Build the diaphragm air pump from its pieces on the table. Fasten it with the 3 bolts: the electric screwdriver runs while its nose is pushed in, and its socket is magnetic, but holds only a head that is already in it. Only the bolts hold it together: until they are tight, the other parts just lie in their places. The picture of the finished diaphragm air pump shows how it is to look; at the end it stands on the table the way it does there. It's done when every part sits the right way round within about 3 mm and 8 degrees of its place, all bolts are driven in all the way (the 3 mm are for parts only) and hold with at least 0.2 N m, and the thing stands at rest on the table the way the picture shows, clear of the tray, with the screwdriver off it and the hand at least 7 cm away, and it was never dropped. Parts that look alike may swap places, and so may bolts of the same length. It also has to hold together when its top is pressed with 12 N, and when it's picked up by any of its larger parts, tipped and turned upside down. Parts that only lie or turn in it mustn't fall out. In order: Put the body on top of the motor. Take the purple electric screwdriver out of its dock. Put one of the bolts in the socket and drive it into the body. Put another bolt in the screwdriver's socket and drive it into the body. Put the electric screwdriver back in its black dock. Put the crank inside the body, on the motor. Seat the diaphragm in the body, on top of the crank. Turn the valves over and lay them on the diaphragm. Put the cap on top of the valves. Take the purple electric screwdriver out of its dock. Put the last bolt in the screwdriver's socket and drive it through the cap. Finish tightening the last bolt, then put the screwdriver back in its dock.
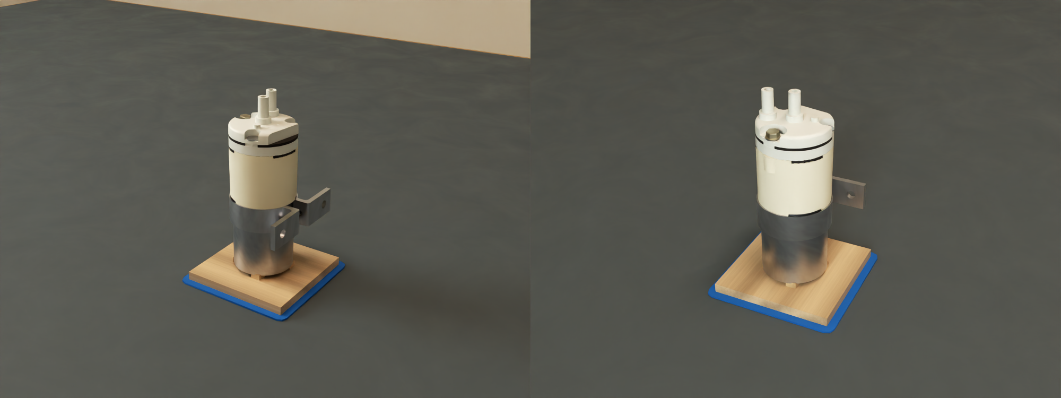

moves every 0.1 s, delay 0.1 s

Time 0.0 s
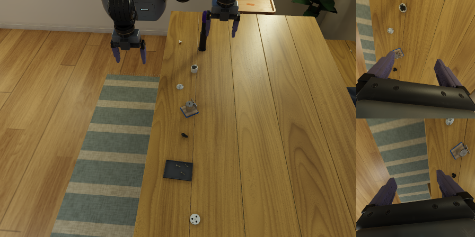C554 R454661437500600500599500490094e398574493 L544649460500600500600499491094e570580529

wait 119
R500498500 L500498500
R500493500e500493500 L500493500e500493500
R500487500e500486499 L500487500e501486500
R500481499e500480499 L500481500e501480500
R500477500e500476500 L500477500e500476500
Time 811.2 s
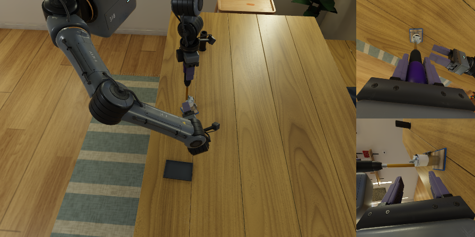C554 R510702406489531594530592473060e454624352 L510670424500600499522499402035e529591494

L500499500
hold
L500506500
hold
L500499500
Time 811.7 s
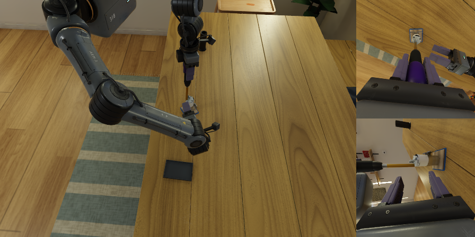C554 R510703406489531594530592473060e454624352 L510671424500600499522499403035e529592493

hold
L500506500
hold
L500499500
hold
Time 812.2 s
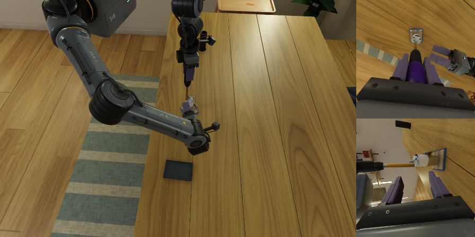C554 R510703406489531594530592473060e454624352 L510671424500600499523500403035e529592493

L500506500
hold
L500499500
hold
L500506500
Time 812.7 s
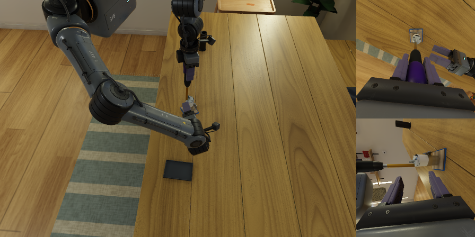C554 R510703406489531594530592473060e454624352 L510671424500600499523500403035e529591493

hold
L500499500
hold
L500506500
hold
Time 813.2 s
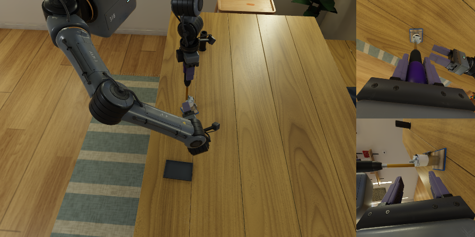C554 R510703406489531594530592473060e454624352 L510670424500600499522499403035e529591493

L500499500
hold
L500506500
hold
L500499500
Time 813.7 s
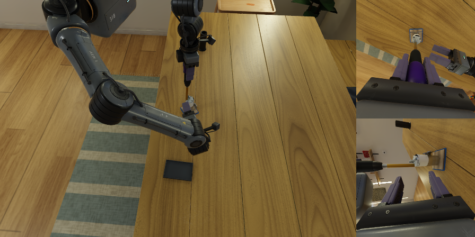C554 R510703406489531594530592473060e454624352 L510671424500600499522499403035e529592493

hold
L500506500
hold
L500499500
hold
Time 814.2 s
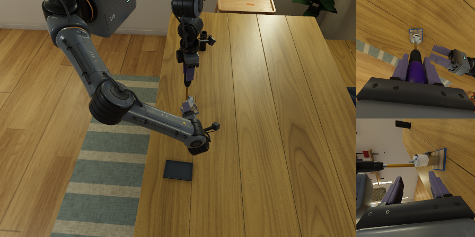C554 R510703406489531594530592473060e454624352 L510671424500600499523500403035e529592493

L500506501
hold
L500499500
L500499500
L500506500
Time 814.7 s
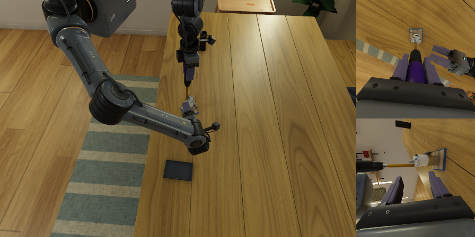C554 R510703406489531594530592473060e454624352 L510671425500600499523499403035e529592494

hold
L500499500
L500499500
L500507500
L500506500
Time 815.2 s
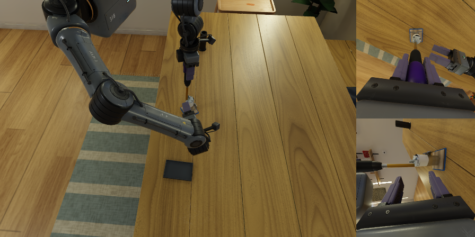C554 R510703406489531594530592473060e454624352 L510671424500600499522499403035e529592493

L500499500
hold
L500506500
hold
L500499500
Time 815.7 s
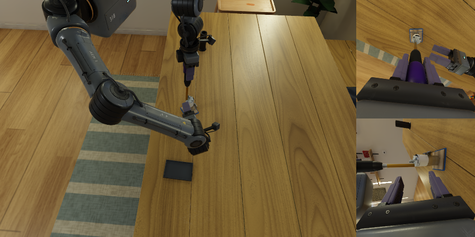C554 R510703406489531594530592473060e454624352 L510671424500600499522499403035e529592493

hold
L500506500
hold
L500499500
hold
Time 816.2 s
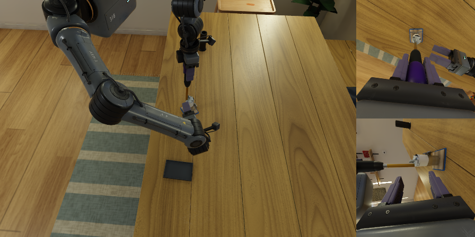C554 R510703406489531594530592473060e454624352 L510671424500600499523500403035e529592493

L500506501
hold
L500499500
L500499500
L500506500
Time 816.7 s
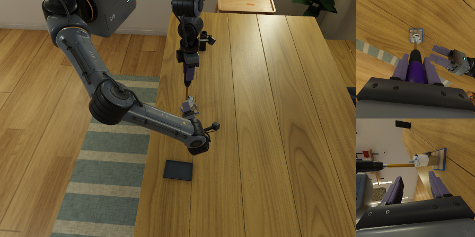C554 R510703406489531594530592473060e454624352 L510671424500600499523499403035e529592494

hold
L500499500
hold
L500506500
hold
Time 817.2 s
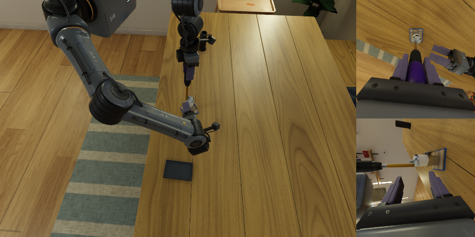C554 R510703406489531594530592473060e454624352 L510670424500600499522499403035e529592493

L500499500
hold
L500506500
hold
L500499500
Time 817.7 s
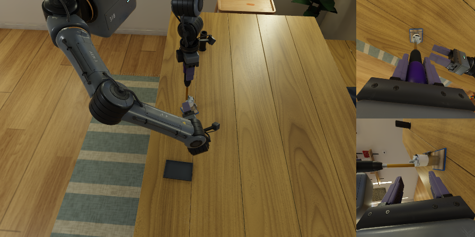C554 R510703406489531594530592473060e454624352 L510671424500600499522499403035e529592493

hold
L500506500
hold
L500499500
hold
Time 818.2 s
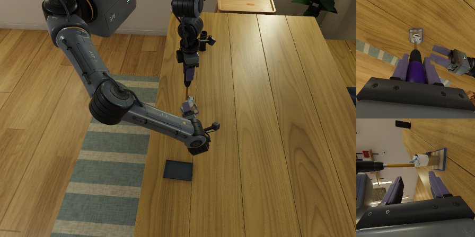C554 R510703406489531594530592473060e454624352 L510671424500600499523500403035e529592493

L500506500
hold
L500499500
hold
L500506500
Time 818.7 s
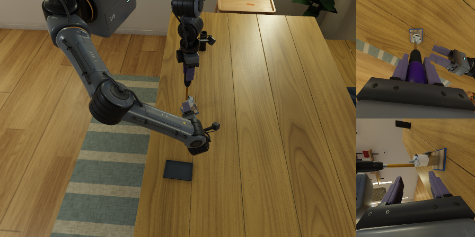C554 R510703406489531594530592473060e454624352 L510671424500600499523500403035e529592493

hold
L500499500
L500496500
hold
hold
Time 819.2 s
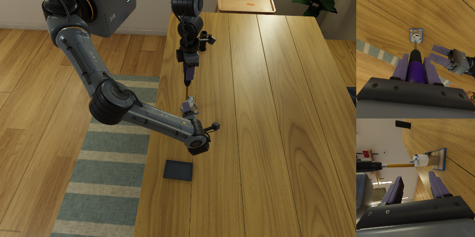C554 R510703406489531595530592473060e454624352 L510670424500600499522499403035e529591493

hold
hold
L500502500
L500507500
hold
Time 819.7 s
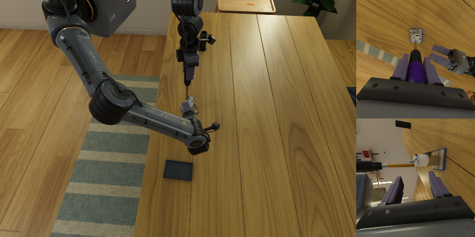C554 R510702406489531594530592473060e454624352 L510670424500600499522499402035e529591494

L500499500
hold
L500506500
hold
L500499500
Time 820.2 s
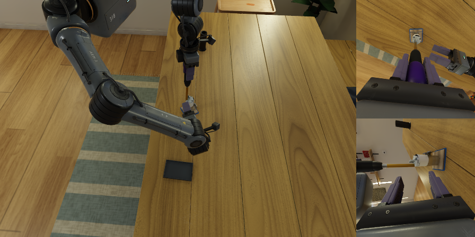C554 R510703406489531594530592473060e454624352 L510671424500600499522499403035e529592493

hold
L500506500
hold
L500499500
hold
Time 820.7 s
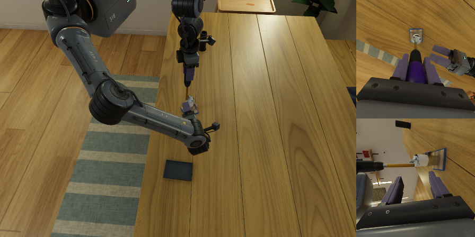C554 R510703406489531594530592473060e454624352 L510671424500600499523500403035e529592493

L500506500
hold
L500499500
hold
L500506500
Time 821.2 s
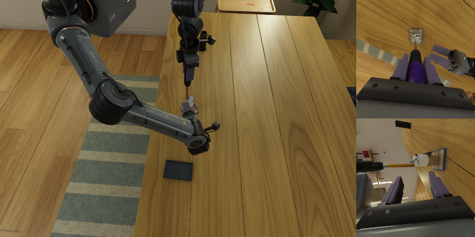C554 R510703406489531594530592473060e454624352 L510671424500600499523500403035e529592493

hold
L500499500
hold
L500506500
hold
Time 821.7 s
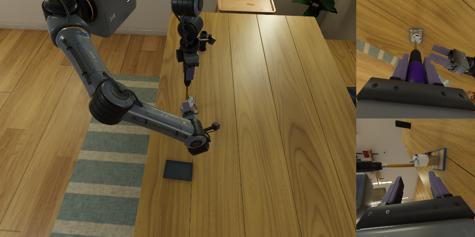C554 R510703406489531594530592473060e454624352 L510670424500600499522499403035e529592493

L500499500
hold
L500506500
hold
L500499500
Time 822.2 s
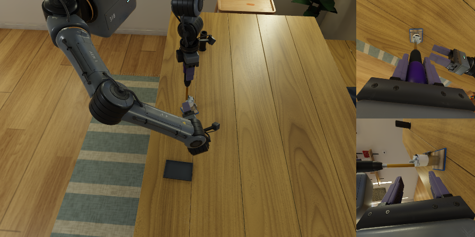C554 R510703406489531594530592473060e454624352 L510671424500600499522499403035e529592493

hold
L500506500
hold
L500499500
hold
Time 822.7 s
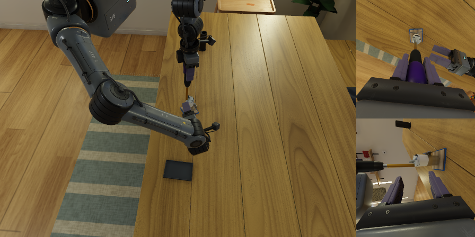C554 R510703406489531594530592473060e454624352 L510671424500600499523500403035e529592493

L500506500
hold
L500499500
hold
L500506500
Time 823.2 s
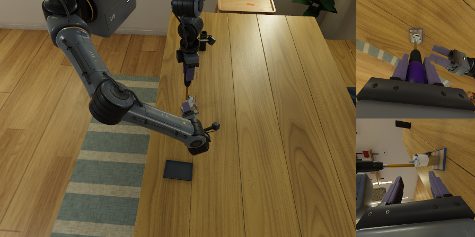C554 R510703406489531594530592473060e454624352 L510671424500600499523500403035e529592493

hold
L500499500
hold
L500506500
hold
